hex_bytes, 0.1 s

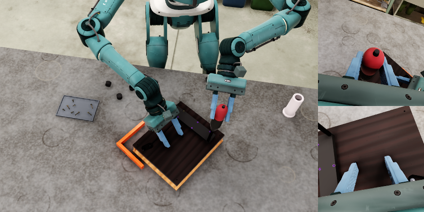R 53 1004 514, 42 80 -43, -71 0 -71, 56. L 186 830 496, -18 55 -82, -98 -7 17, 34. Base. Camera 1830, 0 84 54, 100 0 0

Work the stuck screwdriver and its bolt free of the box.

8008008008008008007D77FC80A7FA800800800E7E800800800
